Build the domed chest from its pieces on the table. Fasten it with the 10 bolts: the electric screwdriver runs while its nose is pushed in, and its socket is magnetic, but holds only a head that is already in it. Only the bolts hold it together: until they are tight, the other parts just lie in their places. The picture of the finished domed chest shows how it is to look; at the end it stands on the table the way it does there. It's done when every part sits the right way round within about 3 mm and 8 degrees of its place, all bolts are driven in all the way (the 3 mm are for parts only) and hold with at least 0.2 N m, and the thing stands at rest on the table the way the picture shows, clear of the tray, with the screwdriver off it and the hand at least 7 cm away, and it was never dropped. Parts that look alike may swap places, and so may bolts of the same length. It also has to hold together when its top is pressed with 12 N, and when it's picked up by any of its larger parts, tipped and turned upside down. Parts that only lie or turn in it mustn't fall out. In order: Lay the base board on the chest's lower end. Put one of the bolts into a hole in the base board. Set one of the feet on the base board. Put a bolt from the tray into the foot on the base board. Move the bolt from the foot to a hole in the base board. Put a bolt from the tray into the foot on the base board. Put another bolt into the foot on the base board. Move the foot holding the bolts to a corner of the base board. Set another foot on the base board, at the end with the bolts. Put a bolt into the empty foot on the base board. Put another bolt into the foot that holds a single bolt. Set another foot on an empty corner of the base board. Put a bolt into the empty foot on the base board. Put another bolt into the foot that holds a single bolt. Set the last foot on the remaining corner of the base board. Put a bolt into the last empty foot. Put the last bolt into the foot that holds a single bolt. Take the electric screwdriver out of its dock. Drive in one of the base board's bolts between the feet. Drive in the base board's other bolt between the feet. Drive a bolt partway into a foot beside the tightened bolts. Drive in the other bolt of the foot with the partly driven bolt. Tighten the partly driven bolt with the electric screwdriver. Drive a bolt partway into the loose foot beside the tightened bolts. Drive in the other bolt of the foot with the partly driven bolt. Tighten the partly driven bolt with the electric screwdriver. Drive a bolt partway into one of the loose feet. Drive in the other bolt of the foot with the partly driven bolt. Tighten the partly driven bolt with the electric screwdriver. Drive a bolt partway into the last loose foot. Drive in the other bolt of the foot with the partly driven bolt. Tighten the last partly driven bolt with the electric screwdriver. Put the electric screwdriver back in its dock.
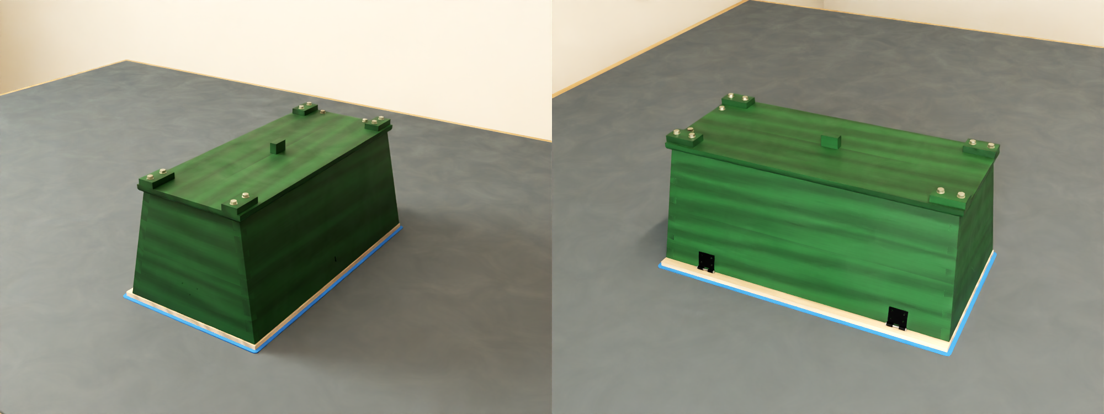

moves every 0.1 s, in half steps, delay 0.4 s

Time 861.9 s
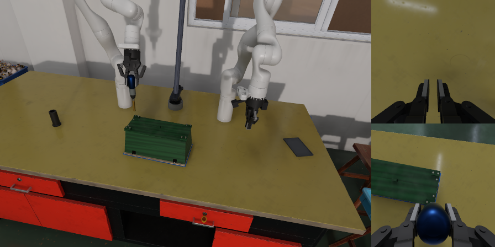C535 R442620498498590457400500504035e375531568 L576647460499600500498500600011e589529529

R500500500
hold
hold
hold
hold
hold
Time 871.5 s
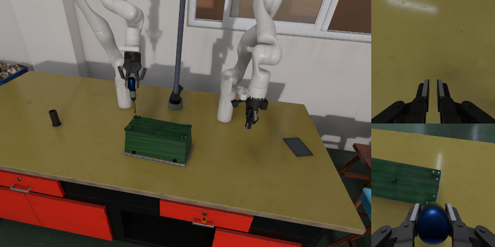C535 R442623498498590457400500504035e376530568 L576647460499600500498500600011e589529529

hold
R500500500
R500502500
hold
hold
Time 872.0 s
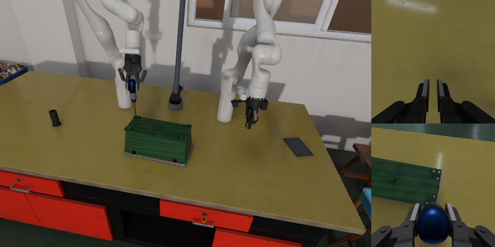C535 R442625498498590457400500504035e377530567 L576647460499600500498500600011e589529529

R500502500
hold
hold
R498502499
hold
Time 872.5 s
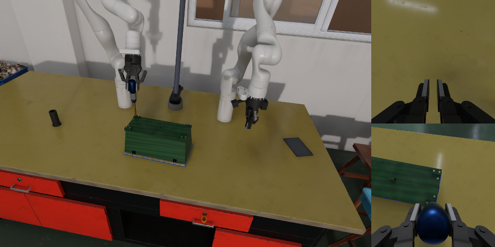C535 R443626498498590457400500504035e377530567 L576647460499600500498500600011e589529529

hold
R496500499
R498500499499490502500
R499500497499476502500e460518482
R503500499500464500500
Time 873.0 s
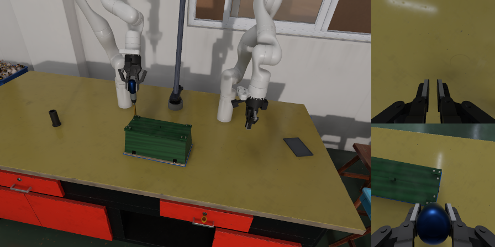C535 R442626497499590457400500504035e377530567 L576647460499600500498500600011e589529529

R501500498500462500500
R502500501500460500500
R502498501500460500500
R502498501500460500500e440546462
R503500499500460500500
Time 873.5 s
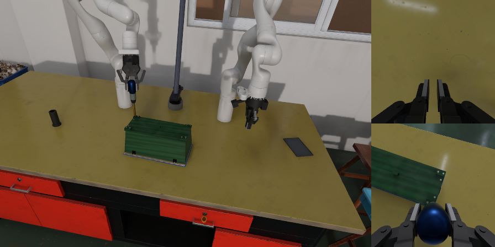C535 R442626497506590457401500485035e369534563 L576647460499600500498500600011e589529529

R503500499500460500500
R500500500500460500500
R500500500501462498500
R500500500501462498500
R502500501500470500500
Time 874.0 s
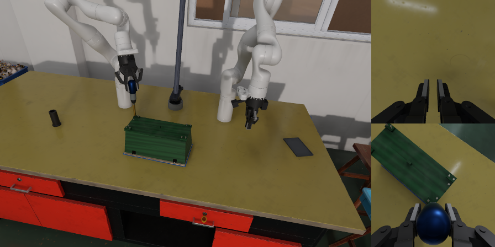C535 R443626497521590462413499450035e352545553 L576647460499600500498500600011e589529529

R500500500500484500500
hold
R500500500
hold
hold
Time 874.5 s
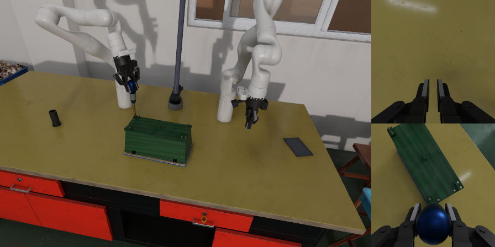C535 R443626498532590471433499426035e341560541 L576647460499600500498500600011e589529529

hold
hold
hold
hold
hold
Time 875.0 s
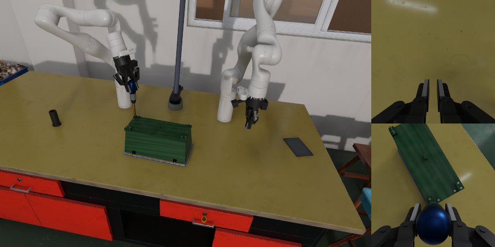C535 R443626498532590471433500426035e341560540 L576647460499600500498500600011e589529529

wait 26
R500502500
R500506500
R501510503
R501512503
hold
hold
hold
hold
hold
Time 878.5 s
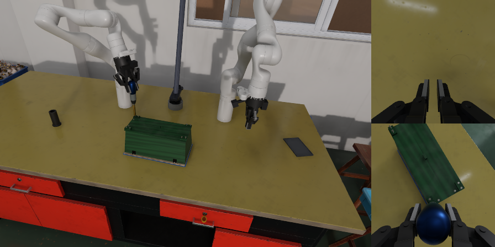C535 R443627498532590470433499426035e341560541 L576647460499600500498500600011e589529529

R499508502
hold
hold
R500508500
hold
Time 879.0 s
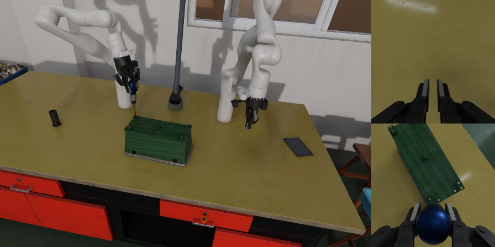C535 R443627498532590470433499426035e341560541 L576647460499600500498500600011e589529529

R500508500
R500508500
hold
hold
R500504500
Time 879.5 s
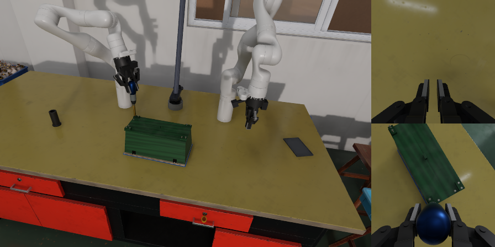C535 R443627498532590470433499426035e341560541 L576647460499600500498500600011e589529529

R500502500
R500500500
R500500500
R500500500
hold
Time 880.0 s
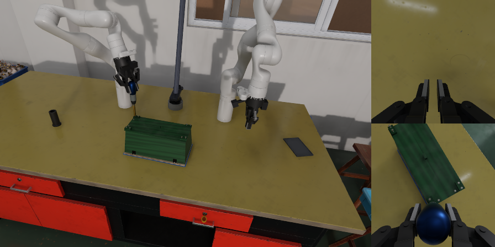C535 R443627498532590470433499426035e341560540 L576647460499600500498500600011e589529529

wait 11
R500500500
R502486501
R506470500
R519460496
R529468492
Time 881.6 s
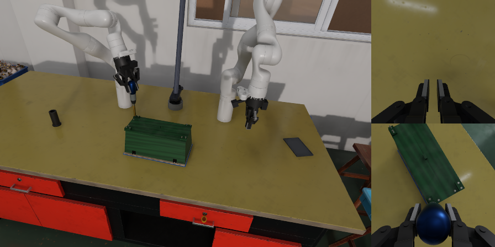C535 R443627498532590471433499426035e341560541 L576647460499600500498500600011e589529529

R524482492
hold
hold
R498500499
hold
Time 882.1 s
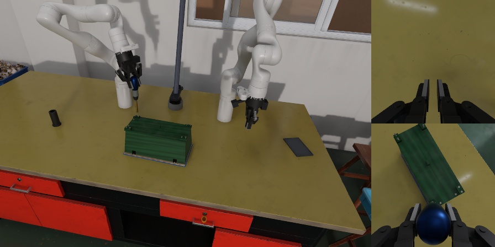C535 R447620497532590471433500426035e346557539 L576647460499600500498500600011e589529529

hold
hold
hold
hold
hold
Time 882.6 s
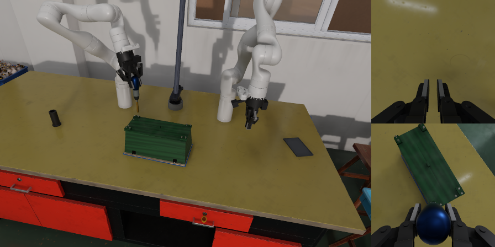C535 R447620497532590471433500426035e346557539 L576647460499600500498500600011e589529529

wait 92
R500500500
R499508502
R499518504
R499520504
R499516502
R500508500
R500504500
hold
R500500500
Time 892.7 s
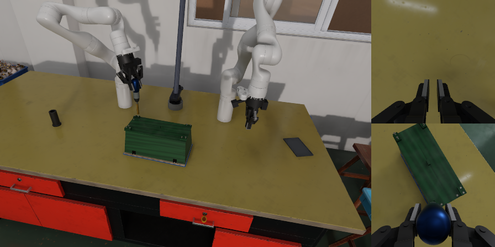C535 R447624497532590471433500426035e345558539 L576647460499600500498500600011e589529529

R500502500
hold
hold
R500500500
hold
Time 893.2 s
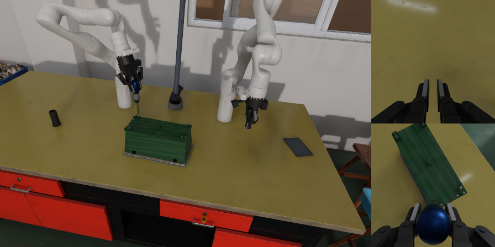C535 R447625497532590471433500426035e345558538 L576647460499600500498500600011e589529529

hold
R500500500
hold
hold
R501498498
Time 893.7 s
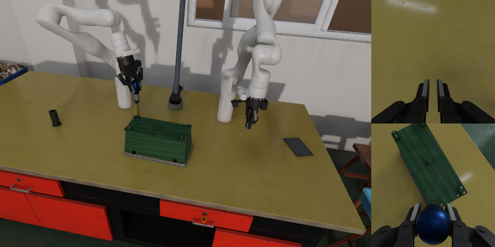C535 R447626497532590471433500426035e345558538 L576647460499600500498500600011e589529529

hold
R501498498500504500500
R500500500500518500500
R498498499500532500500e530450544
R497500501500538500500
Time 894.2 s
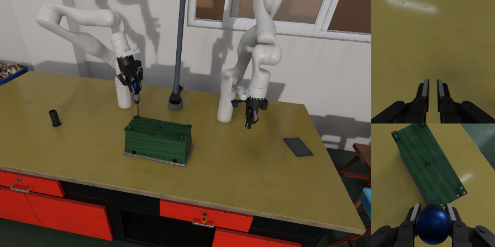C535 R448626497532590471433500426035e345558538 L576647460499600500498500600011e589529529

R497500501500540500500
R498500499500540500500
R498498499500540500500
R500498500500540500500
R500498500498540499500
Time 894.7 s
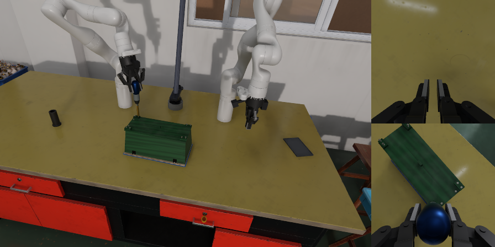C535 R447626496525590464418500443035e350550545 L576647460499600500498500600011e589529529

R500500500498538499500
R499500502500538500500
R499502502500540500500
R499502502498536499500
R500500500498522499500
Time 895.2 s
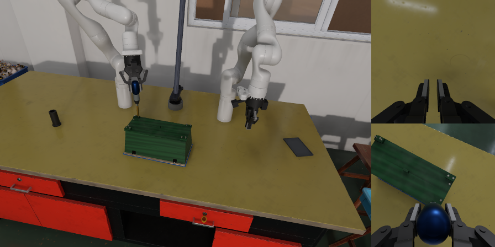C535 R447626496509590457402500479035e368535558 L576647460499600500498500600011e589529529

hold
hold
hold
hold
hold
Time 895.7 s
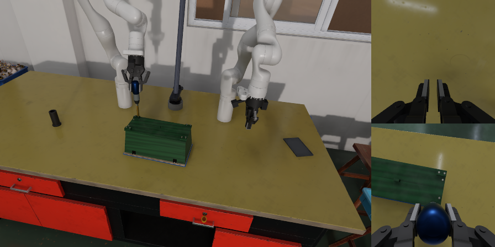C535 R446626496498590457400500504035e381529565 L576647460499600500498500600011e589529529

hold
hold
hold
hold
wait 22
R500502500
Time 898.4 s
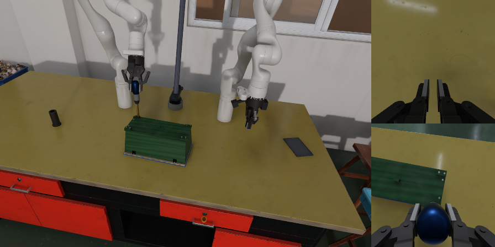C535 R446626496498590457400500503035e381529565 L576647460499600500498500600011e589529529

R500504500500500500500
R500506500
R500508500
R499510502e506496507
hold
R499508502
hold
R500508500
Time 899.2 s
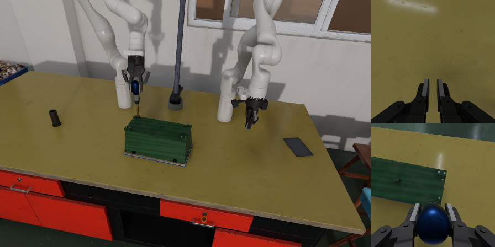C535 R447627496498590457400500503035e381529565 L576647460499600500498500600011e589529529

hold
hold
hold
hold
R499506502
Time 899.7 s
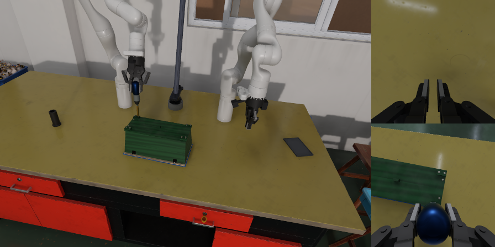C535 R447627496498590457400499503035e382529566 L576647460499600500498500600011e589529529

hold
hold
hold
R499508502
hold
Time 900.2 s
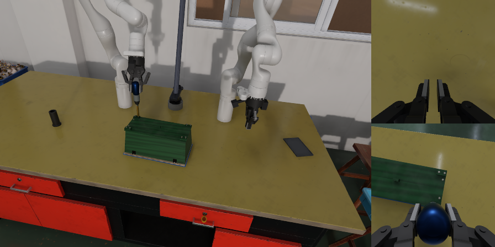C535 R447627496498590457400499503035e382529566 L576647460499600500498500600011e589529529

hold
hold
hold
hold
hold
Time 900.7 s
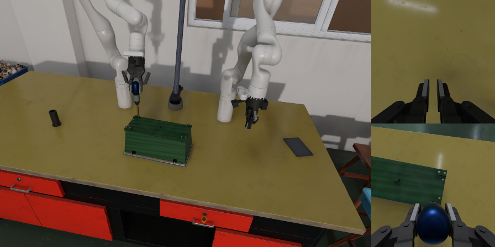C535 R447627496498590456400499503035e382529566 L576647460499600500498500600011e589529529

R499508502
hold
hold
hold
R499508502
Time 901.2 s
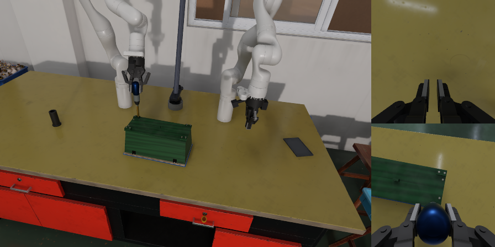C535 R447627496498590456400499503035e382529566 L576647460499600500498500600011e589529529

hold
hold
hold
hold
hold
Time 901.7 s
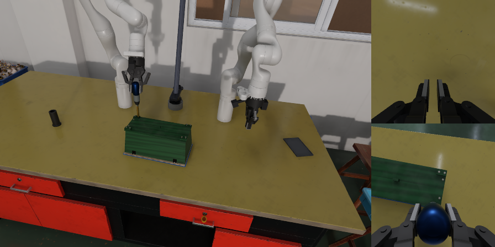C535 R447628496498590456400499503035e382529566 L576647460499600500498500600011e589529529

hold
hold
R500508500
hold
hold
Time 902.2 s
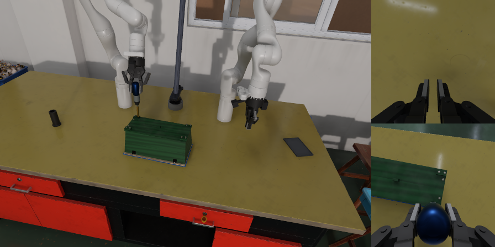C535 R447628496498590456400499503035e382529566 L576647460499600500498500600011e589529529

R499508502
hold
hold
hold
hold
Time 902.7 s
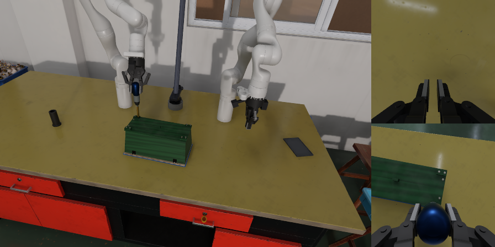C535 R447628496498590456400499503035e382529566 L576647460499600500498500600011e589529529

hold
hold
R499506502
R499502502
R499496502
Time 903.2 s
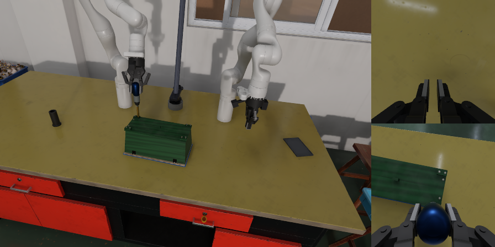C535 R447628496498590456400499503035e382529566 L576647460499600500498500600011e589529529

hold
hold
hold
hold
hold
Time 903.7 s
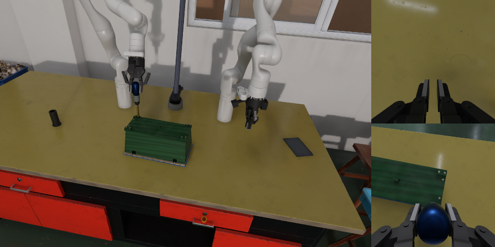C535 R447627496498590456400500503035e382529566 L576647460499600500498500600011e589529529

hold
hold
hold
hold
hold
